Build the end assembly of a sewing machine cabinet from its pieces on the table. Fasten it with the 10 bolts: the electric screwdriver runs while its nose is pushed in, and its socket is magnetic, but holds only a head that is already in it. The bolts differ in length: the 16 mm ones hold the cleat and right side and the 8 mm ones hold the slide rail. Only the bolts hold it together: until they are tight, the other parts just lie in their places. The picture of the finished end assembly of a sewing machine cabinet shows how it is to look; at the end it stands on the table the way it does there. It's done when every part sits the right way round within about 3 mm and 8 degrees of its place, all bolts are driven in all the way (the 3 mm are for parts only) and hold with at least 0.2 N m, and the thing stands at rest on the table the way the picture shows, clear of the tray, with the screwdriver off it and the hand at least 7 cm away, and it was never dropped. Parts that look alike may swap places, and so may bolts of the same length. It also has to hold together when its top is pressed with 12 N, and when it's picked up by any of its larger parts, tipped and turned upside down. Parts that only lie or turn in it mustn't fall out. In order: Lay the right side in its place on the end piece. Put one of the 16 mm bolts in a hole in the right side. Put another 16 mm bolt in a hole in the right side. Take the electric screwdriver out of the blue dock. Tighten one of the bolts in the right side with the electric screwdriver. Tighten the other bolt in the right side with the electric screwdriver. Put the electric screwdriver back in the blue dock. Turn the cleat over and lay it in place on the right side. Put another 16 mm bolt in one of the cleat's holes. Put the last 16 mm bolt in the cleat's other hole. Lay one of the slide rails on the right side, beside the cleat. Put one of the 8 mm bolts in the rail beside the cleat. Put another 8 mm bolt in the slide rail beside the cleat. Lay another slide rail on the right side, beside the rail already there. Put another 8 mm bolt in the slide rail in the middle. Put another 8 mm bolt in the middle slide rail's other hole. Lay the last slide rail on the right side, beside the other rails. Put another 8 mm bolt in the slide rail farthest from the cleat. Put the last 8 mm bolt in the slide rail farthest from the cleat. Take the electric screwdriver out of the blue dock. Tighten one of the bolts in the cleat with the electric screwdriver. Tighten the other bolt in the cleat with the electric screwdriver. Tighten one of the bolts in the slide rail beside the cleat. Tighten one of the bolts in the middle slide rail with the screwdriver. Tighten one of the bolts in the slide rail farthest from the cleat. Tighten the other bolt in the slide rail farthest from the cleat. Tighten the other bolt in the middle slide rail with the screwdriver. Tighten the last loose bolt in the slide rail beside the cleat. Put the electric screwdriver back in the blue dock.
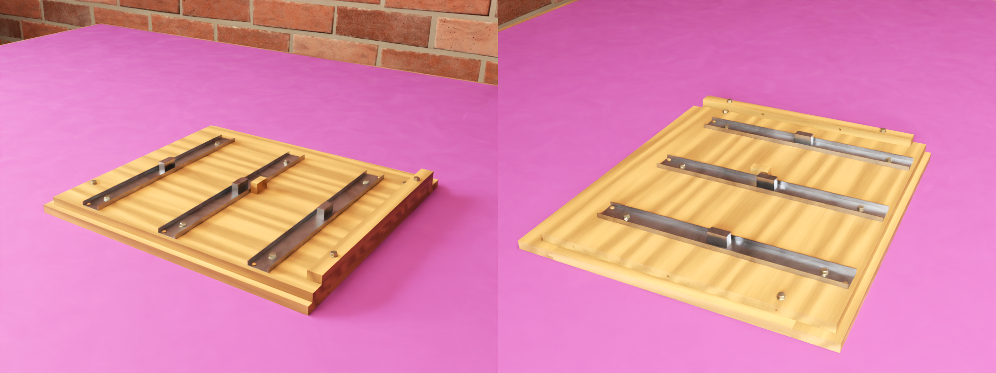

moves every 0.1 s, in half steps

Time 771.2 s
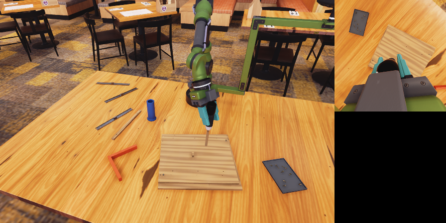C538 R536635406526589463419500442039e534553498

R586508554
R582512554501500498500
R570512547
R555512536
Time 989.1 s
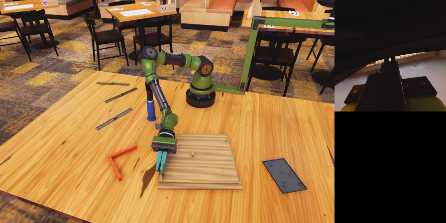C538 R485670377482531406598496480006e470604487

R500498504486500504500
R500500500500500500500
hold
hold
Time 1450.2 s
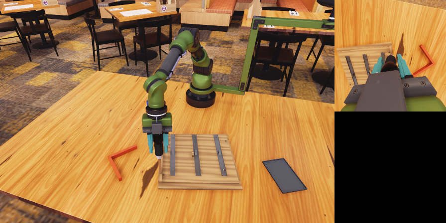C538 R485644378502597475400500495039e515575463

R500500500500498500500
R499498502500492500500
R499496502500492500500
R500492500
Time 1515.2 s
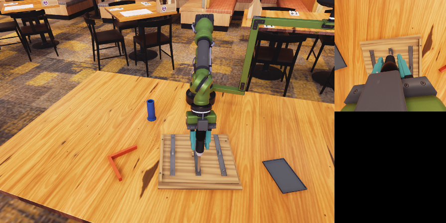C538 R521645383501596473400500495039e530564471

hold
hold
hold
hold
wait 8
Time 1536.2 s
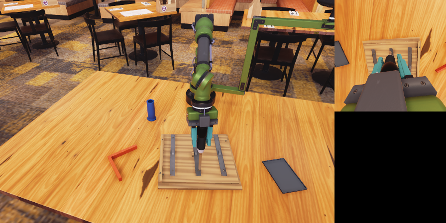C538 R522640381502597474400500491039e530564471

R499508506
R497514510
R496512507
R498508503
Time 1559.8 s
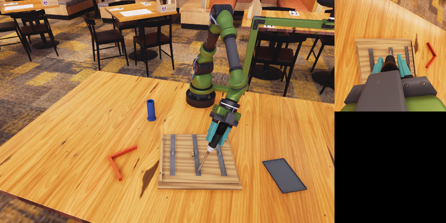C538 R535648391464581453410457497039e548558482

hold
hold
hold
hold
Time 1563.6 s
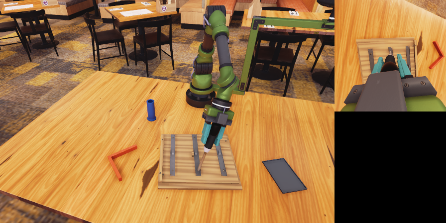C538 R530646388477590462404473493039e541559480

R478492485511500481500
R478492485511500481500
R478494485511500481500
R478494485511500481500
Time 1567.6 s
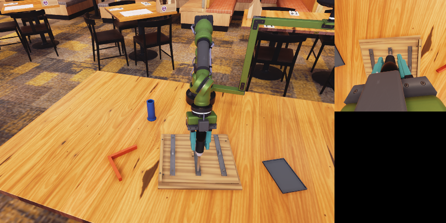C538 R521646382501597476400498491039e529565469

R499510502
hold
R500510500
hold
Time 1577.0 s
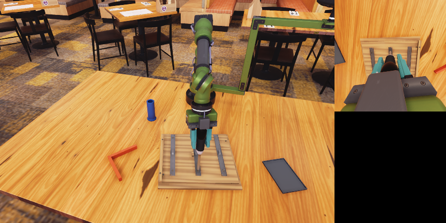C538 R522643382501597476401498487039e529565470

R537478500500502500500
R556480500500506500500
R576486500500508500500
R583494499500508500500
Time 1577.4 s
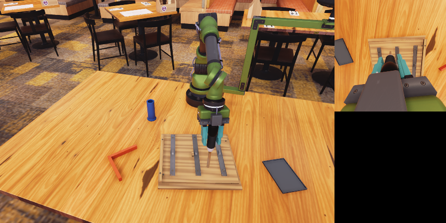C538 R533639382500597476400498490039e534564471

R576500500500508500500
R559506502500506500500
R537508500500504500500
R519506499
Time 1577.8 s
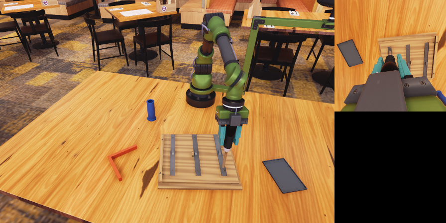C538 R546640382499597476400498495039e539564471

hold
hold
hold
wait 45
R504498505496500502500
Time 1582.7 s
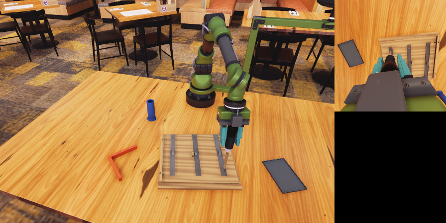C538 R546641382499597476400498495039e539564470

R509498512489500507500
R517498523481500512500
R522498531477500517500
R523500536474500517500
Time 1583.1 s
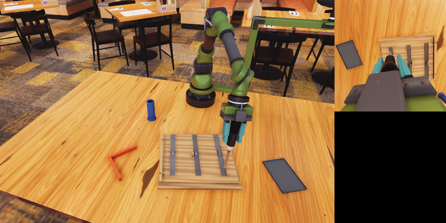C538 R549641386491593464401489496039e543559478

R521504535473500519500
R521508535473500519500
R524512535474500517500
R524514535472502516500
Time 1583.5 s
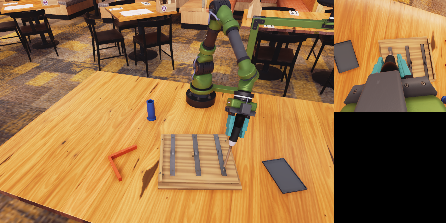C538 R554643394479582446403475499039e548556489

R522518534474502517500
R518518529477500517500
R515514522481500512500
R511508513487500506500
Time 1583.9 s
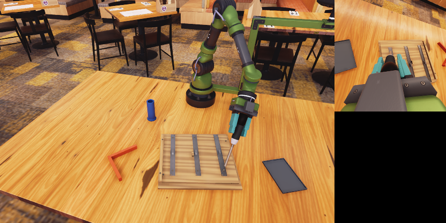C538 R558647400471569433407464504039e553555492

hold
R500500500497500501500
hold
R500498500
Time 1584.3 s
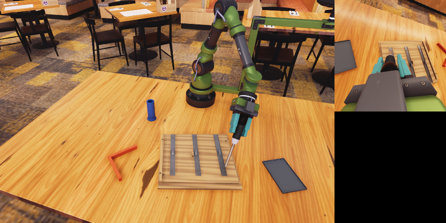C538 R559647401470566431407463506039e554556492

hold
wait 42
R500500500
R498506499
R495510497e498504487
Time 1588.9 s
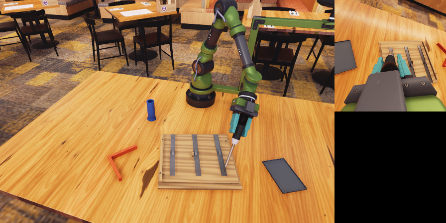C538 R559648400470566431407463506039e554556491

R495510497
R495508497
R497506498
R497504498
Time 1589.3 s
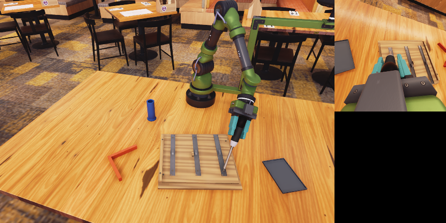C538 R558650400470566431407463506039e554556489

hold
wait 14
R500500500
R498502499
hold
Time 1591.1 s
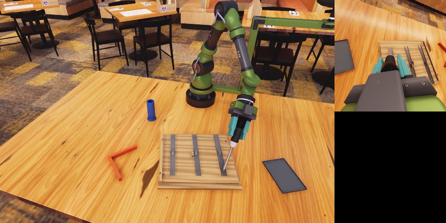C538 R557650399470566431407463506039e554556489

hold
hold
hold
hold
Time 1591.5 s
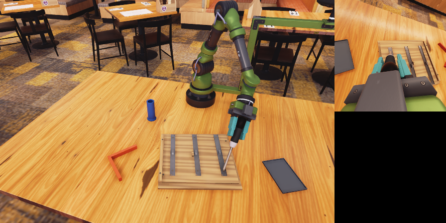C538 R557650399470566431407463506039e554556489

hold
hold
hold
hold
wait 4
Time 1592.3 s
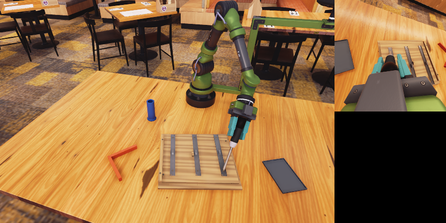C538 R557650399470566431407463506039e554556489

hold
hold
R500500500
hold
hold
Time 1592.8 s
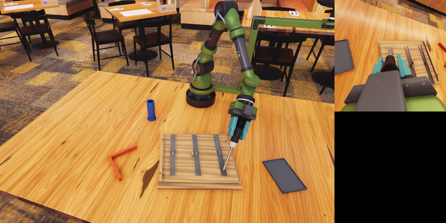C538 R557650399470566431407463506039e554556489

hold
hold
hold
hold
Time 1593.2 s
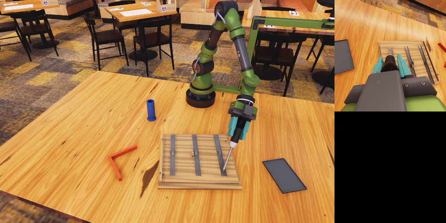C538 R557650399470566431407463506039e554556489

hold
hold
hold
hold
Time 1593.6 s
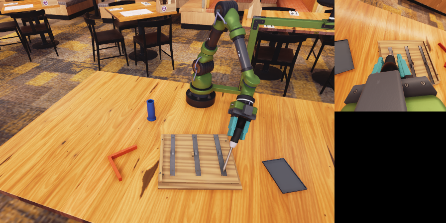C538 R557650399470566431407463506039e554556489

hold
hold
hold
hold
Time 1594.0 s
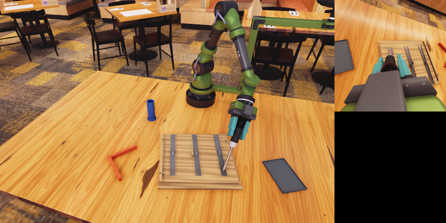C538 R557650399470566431407463506039e554556489

hold
R500502500
R498502499
hold
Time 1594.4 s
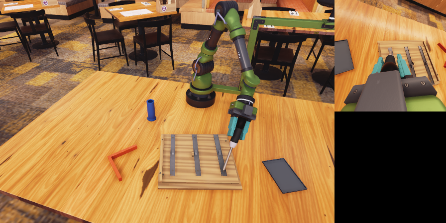C538 R557650399470566431407463506039e554557489

hold
hold
hold
hold
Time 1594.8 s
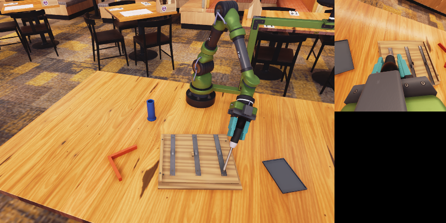C538 R557650399470566431407463506039e554557489

hold
hold
hold
hold
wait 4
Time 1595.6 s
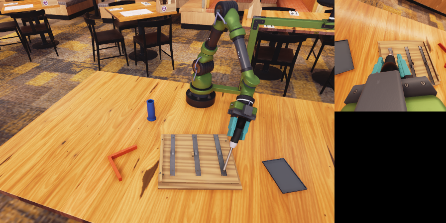C538 R557650399470566431407463506039e554557489

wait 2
R499502502
R500504500
R498504499
hold
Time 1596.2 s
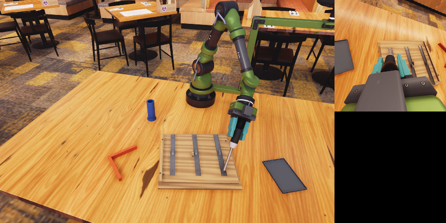C538 R557651399470566431407463506039e554557488

R497502498
R498504499
hold
hold
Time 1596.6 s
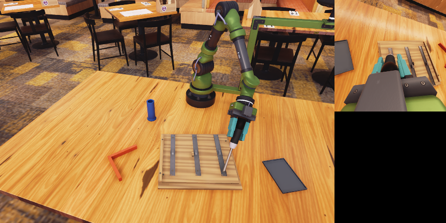C538 R557651399470565431407463506039e554557488

hold
R499502502
hold
R499500502
hold
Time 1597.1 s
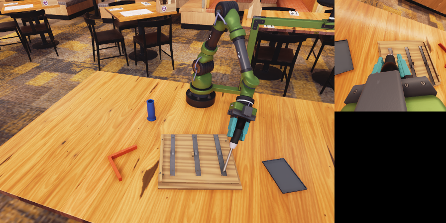C538 R557651399470565431407463506039e554557488

hold
hold
hold
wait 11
R501496503
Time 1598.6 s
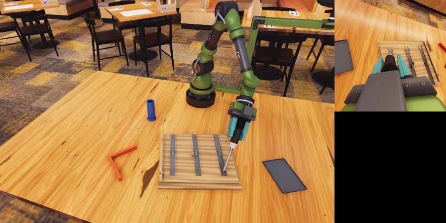C538 R557651399470566431407463506039e554557488

R503490506
R508482507
R511476504
R510480503
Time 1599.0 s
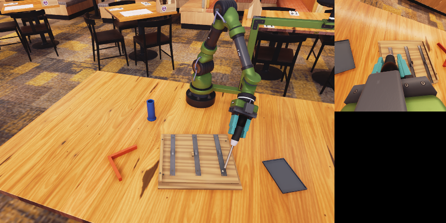C538 R558648400470566432407463506039e553556491

hold
hold
hold
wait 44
R496496495504500498500
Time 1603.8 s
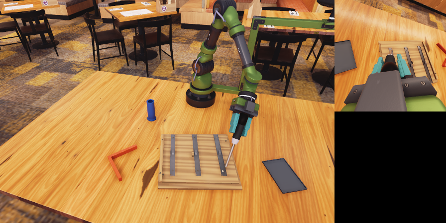C538 R559647401470566431407463506039e553555491

R491490488511500493500
R484482479519500488500
R479480472524500486500
R478480466528500484500
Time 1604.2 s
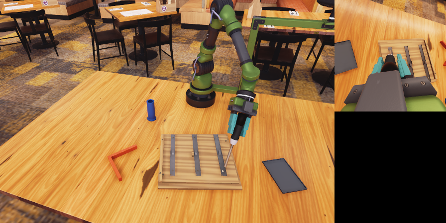C538 R556644397475576441405470502039e549555490

R477480464529500482500
R477484464527500481500
R475488463526498483500
R475492463529498482500
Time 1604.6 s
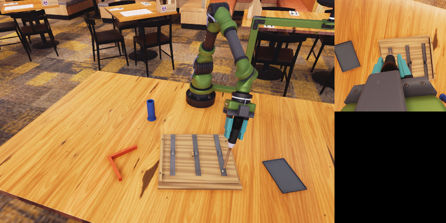C538 R551641389486590458401484497039e544558482

R475494463529498482500
R478496466525498484500
R481498473520500486500
R488500481512500491500
